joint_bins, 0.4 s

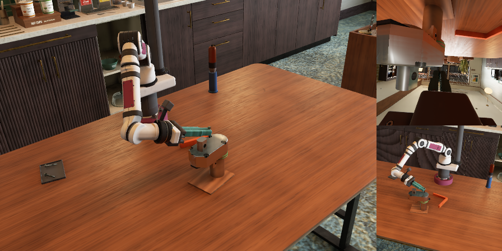R joints 34 59 78 23 113 2, 440 -45 158, 16 94 -31, -99 17 1, 4. Camera 1208 -676 737, -70 52 -49, 61 79 -5

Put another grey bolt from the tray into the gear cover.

128 131 126 128 127 127 1
